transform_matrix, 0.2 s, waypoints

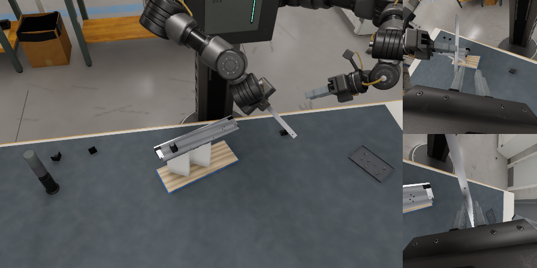R 525 17 326, -48 45 -75, -25 75 61, 14. L 557 161 361, -34 -71 -61, -37 70 -61, 24. Base. Camera 1233 -294 1099, -61 10 -78, 15 99 1
right matrix: -0.838 -0.254 -0.484 0.525 -0.487 0.747 0.452 0.017 0.247 0.614 -0.750 0.326; gripper: 0.014
left matrix: -0.866 -0.367 -0.338 0.557 -0.018 0.700 -0.714 0.161 0.499 -0.613 -0.613 0.361; gripper: 0.024
base: 0.000 0.000 0.000

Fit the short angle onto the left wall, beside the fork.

right matrix: -0.685 -0.543 -0.485 0.540 -0.714 0.631 0.303 -0.024 0.142 0.555 -0.820 0.301; gripper: 0.012
left matrix: -0.867 -0.367 -0.338 0.557 -0.018 0.700 -0.714 0.161 0.499 -0.613 -0.613 0.362
base: 0.000 0.000 0.001
